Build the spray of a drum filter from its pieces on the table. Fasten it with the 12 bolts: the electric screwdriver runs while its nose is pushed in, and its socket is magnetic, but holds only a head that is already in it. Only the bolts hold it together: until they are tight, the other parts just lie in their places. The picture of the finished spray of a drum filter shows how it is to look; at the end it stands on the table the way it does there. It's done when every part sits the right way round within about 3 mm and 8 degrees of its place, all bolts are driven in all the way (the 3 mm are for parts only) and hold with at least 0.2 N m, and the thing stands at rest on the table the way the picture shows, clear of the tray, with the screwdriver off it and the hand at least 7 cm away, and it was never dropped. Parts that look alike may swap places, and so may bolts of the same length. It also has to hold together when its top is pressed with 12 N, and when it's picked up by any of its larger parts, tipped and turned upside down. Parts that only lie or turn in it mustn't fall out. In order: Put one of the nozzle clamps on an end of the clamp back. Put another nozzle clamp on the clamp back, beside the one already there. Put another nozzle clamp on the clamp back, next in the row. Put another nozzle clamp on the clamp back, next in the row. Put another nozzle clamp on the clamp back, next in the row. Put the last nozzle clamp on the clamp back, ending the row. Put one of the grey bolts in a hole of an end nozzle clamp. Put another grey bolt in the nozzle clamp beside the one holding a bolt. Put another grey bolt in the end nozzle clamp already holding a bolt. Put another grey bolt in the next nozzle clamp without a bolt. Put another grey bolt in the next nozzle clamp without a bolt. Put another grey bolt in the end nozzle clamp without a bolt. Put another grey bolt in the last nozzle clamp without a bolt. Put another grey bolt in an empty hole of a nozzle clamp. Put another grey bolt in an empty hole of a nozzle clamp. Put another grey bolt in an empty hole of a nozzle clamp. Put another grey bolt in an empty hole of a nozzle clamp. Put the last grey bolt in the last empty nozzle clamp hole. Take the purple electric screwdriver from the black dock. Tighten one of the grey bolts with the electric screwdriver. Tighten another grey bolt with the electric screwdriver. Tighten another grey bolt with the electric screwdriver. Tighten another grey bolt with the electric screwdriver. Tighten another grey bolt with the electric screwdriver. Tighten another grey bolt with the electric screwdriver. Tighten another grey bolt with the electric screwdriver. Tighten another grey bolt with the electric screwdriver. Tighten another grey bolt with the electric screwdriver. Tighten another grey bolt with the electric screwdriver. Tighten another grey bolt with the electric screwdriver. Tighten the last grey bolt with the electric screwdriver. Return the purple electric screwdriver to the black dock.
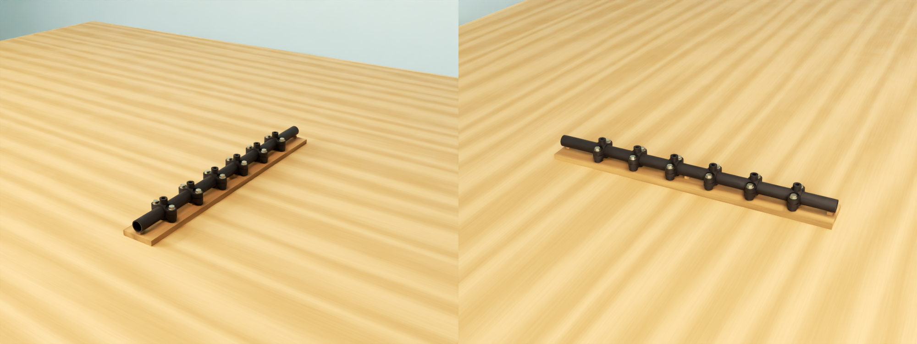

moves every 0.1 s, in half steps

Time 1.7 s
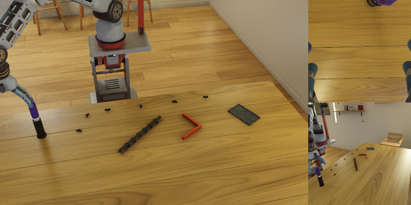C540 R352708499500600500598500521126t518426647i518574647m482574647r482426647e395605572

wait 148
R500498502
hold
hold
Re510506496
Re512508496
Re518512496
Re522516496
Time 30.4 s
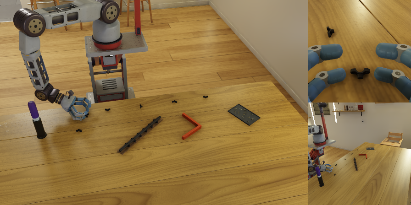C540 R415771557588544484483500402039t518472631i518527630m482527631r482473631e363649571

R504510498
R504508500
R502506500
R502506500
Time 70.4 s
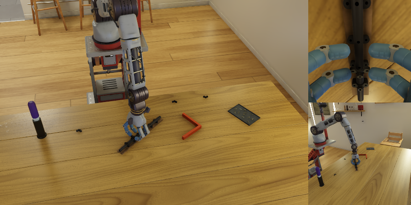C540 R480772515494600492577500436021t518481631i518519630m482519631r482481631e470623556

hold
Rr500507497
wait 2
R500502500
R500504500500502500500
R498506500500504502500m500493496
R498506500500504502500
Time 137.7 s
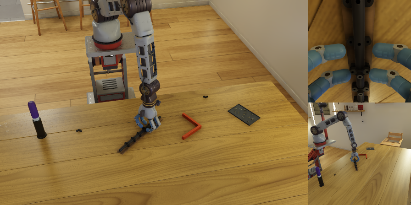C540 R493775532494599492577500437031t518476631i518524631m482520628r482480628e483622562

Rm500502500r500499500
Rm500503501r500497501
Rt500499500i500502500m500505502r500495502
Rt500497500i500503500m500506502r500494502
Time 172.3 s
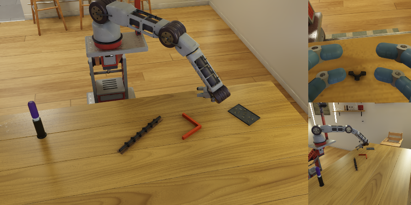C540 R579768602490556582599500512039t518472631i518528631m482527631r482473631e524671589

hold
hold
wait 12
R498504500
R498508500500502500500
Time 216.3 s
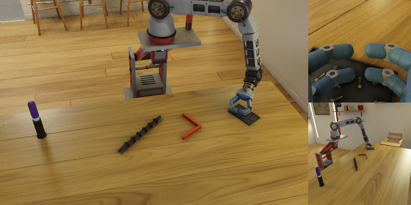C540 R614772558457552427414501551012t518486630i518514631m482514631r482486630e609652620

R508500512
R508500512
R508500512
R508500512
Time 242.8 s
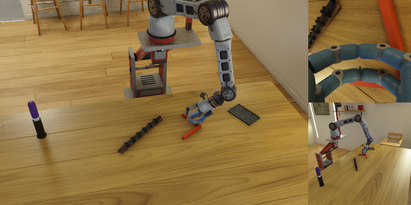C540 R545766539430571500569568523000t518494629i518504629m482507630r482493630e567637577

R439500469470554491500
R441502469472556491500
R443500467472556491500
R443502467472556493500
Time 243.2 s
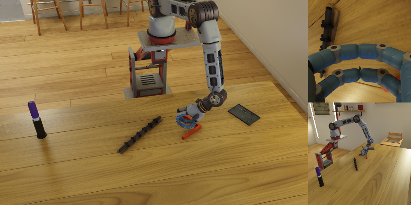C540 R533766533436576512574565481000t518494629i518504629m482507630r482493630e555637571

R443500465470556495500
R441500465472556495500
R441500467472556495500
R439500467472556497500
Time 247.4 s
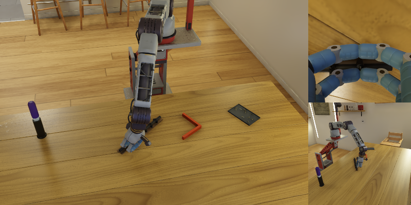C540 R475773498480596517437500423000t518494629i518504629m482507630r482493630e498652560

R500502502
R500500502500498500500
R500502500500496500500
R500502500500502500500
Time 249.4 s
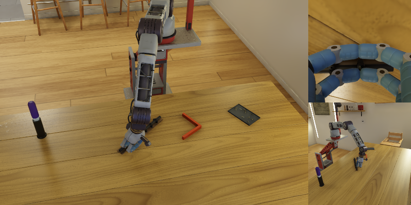C540 R475773498480596517436500423000t518494629i518504629m482507630r482493630e498652560

R500494502i500483488m500482487r500518487
R502490500t500510493
R502490498i500484489m500483488r500517488
R502494498
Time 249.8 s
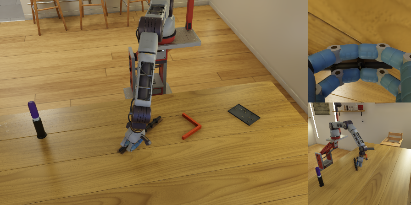C540 R476771498480596517436500423000t518494629i518504629m482507630r482493630e499651560

hold
Rm500484488
hold
Rt500509494m500484489
hold
Ri500485490r500516489
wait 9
Rt500512491i500481486m500480485r500520485
R500504498t500513490i500480484m500479483r500522483
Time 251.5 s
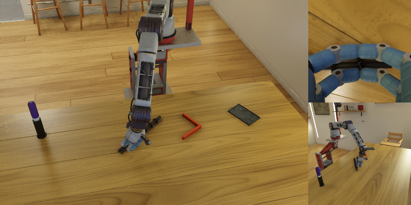C540 R476771498480596517436500423000t518494629i518504629m482507630r482493630e499650560

R500506498i500479484
R500508498m500478483
R498504498
hold
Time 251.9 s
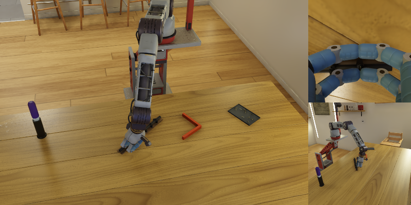C540 R475773498480596517436500423000t518494629i518504629m482507630r482493630e499652560

R498502500
hold
R500502502500498500500
R500502502500496500500
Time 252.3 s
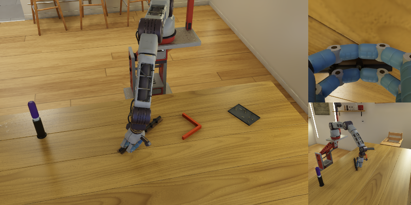C540 R475773498480596517436500423000t518494629i518504629m482507630r482493630e498652560

hold
R498500500500504500500
hold
R500500500500500500500
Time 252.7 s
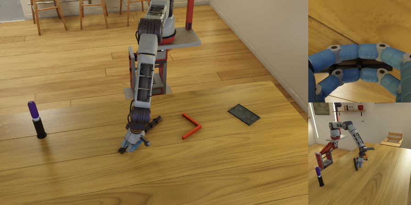C540 R475773498480596517436500424000t518494629i518504629m482507630r482493630e498652560

R500502500500494500500
R500502500500500500500
R498500500500506500500
R498502502500504500500
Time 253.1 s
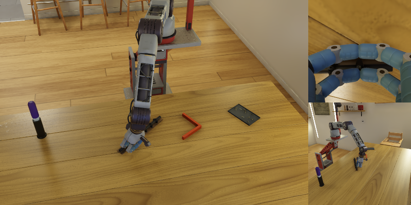C540 R475773498480596517435500424000t518494629i518504629m482507630r482493630e498652560

R500502502500498500500
hold
hold
R500502498
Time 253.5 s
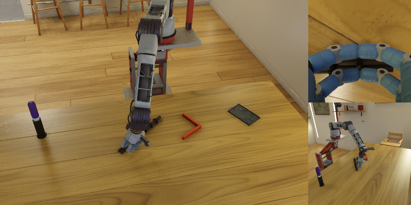C540 R475774498480596517436500423000t518494629i518504629m482507630r482493630e498652560

hold
R500504500
hold
hold
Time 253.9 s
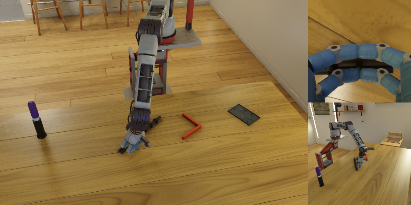C540 R475774498480596517436500423000t518494629i518504629m482507630r482493630e498653560

hold
R500502500
hold
hold
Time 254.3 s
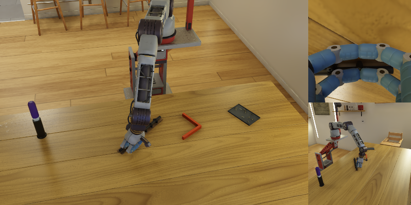C540 R475774498480596517436500423000t518494629i518504629m482507630r482493630e498653560

hold
hold
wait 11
Rt500511492i500482487m500481486r500519486
Rt500505496i500491494m500489493r500511493
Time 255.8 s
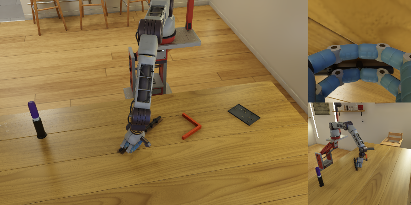C540 R475774498480596517436500423000t518494629i518504629m482507630r482493630e498653560

Rt500498500i500502500m500500499r500500499
Rt500496502i500506502m500503501r500497501
Rr500496501
Rt500499501i500503501m500502501r500497501
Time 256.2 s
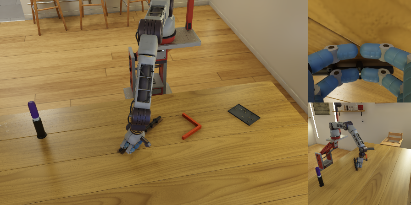C540 R475774498480596517436500423002t518490631i518509631m482509630r482491630e498653560

Rt500497500i500504500m500503500r500497500
Ri500503500
hold
Rt500500501i500501500
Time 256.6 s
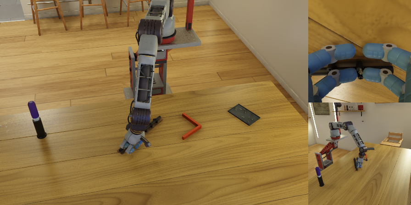C540 R475774498480596517436500423008t518488631i518512631m482512630r482489630e498653560

Rt500498500i500502500m500503500r500497500
hold
hold
hold
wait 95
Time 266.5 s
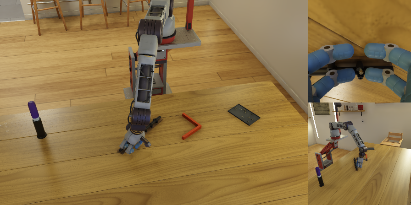C540 R475774498480596517436500423011t518486631i518514631m482514630r482486630e498653560

R502494500
R504488502500498500500
R512482506502492500500
R524478510506482498500
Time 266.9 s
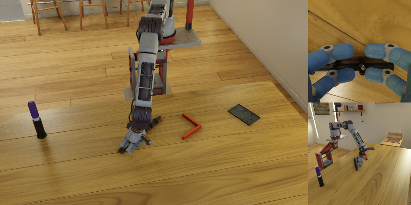C540 R477772499479596517439501421011t518486631i518514631m482514630r482486630e499651560

R544476517514468498500
R560478523520456498500
R573486533526446498500
R581494540528438497500
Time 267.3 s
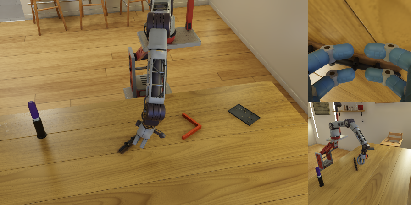C540 R489768505474594523467514407011t518486631i518514631m482514630r482486630e507646560

R587496540530434497500
R587494538532434495500
R585494540532436497500
R583496542532436497500
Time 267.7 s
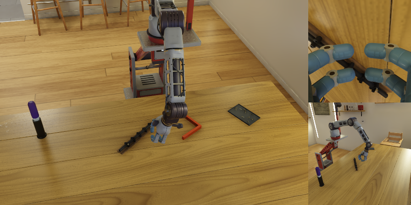C540 R506767513464589528512534407011t518486631i518514631m482514630r482486630e521643560

R583496544532436497500
R581496540534436497500
R579494539534436497500
R579494537534436497500
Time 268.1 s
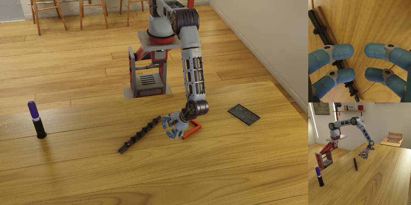C540 R522766522453583529550553432011t518486631i518514631m482514630r482486630e535642563

R579494535534436497500
R581496532534436499500
R581498532536438501500
R579496533536438501500
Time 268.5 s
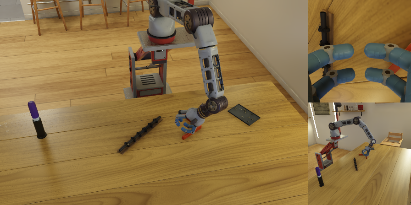C540 R538765528441577525572564474011t518486631i518514631m482514630r482486630e550643567

R575494533536438501500
R575494533536438501500
R579496529538438503500
R584496528538438505500
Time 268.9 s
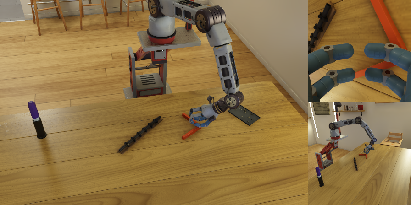C540 R553763534431571516572565524011t518486631i518514631m482514630r482486630e565644574

R586496528538438507500
R584496528536438507500
R586496526536438509500
R590498526538438511500
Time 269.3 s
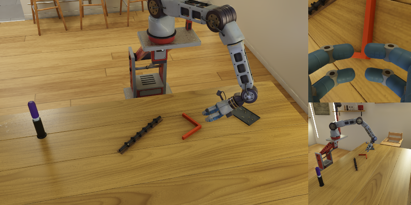C540 R570762539424564501549557567011t518486631i518514631m482514630r482486630e578647582

R594502526538440513500
R598504524538440513500
R600504524536440515500
R602502524536440515500
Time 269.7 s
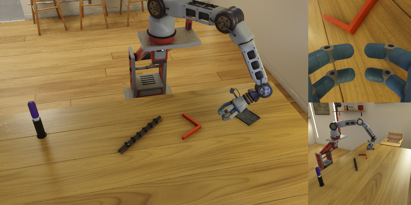C540 R589763544421559484510538592011t518486631i518514631m482514630r482486630e591654593

R606504526536440517500
R608504526534440519500
R608508528532442521500
R602508528528448519500
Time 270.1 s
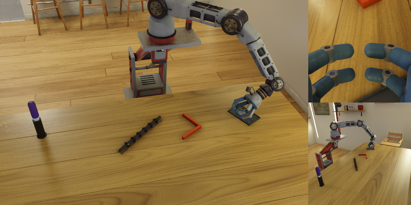C540 R611763548424554465468514594011t518486631i518514631m482514630r482486630e601662605

R586514526524458516500
R566516519516468512500
R542516511510480508500
R522512506504490504500
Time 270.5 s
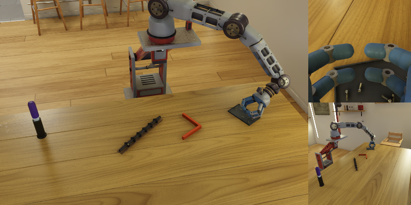C540 R623766552427552456449501586011t518486631i518514631m482514630r482486630e606671613

R508506502502496502500
R502502500500498500500
hold
hold
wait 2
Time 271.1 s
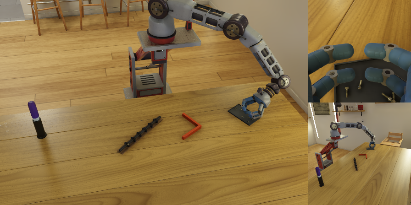C540 R624767552427552455448501586011t518486631i518514631m482514630r482486630e606673614

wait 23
R500502500
R500506502498504500500
R500512502498508498500
R500514502496510498500
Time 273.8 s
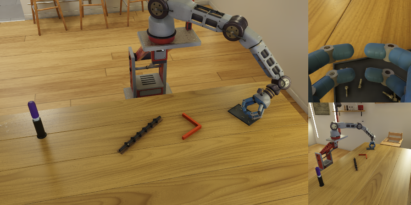C540 R624768552426553457451502587011t518486631i518514631m482514630r482486630e606675614

R500512502496510498500
R500510504496510498500
R500508502496510498500
R500508500
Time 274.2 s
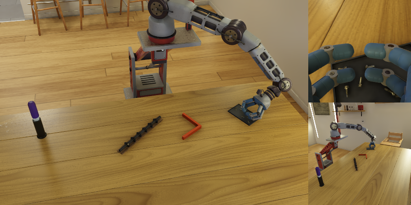C540 R624770552424552461457506590011t518486631i518514631m482514630r482486630e605680613

R500510500
R500510500
R500508500
R500506500
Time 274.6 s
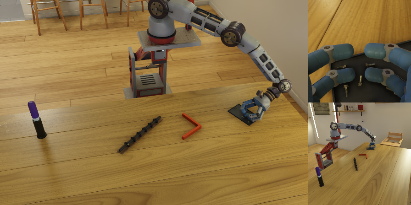C540 R623772552424552461458506590011t518486631i518514631m482514630r482486630e605683613

R500504500
R500504500
R500504502
R500504500
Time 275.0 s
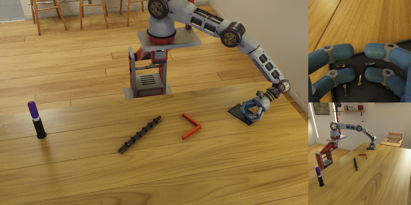C540 R624773553424552461458506590011t518486631i518514631m482514630r482486630e605684614

hold
R500504500
R498504500
R500500500m500499501
hold
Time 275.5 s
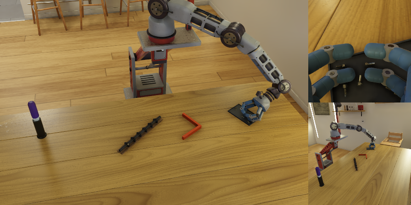C540 R623773553424552461457505590011t518486631i518514631m482514630r482486630e605684614

R500500500
hold
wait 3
R504500502m500501500
R512500504
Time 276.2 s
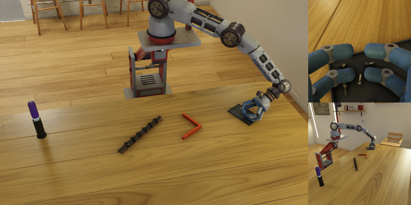C540 R624772553424552461458506590012t518486631i518514631m482514631r482486630e605684614

R518502506
R518502506
hold
R500504500
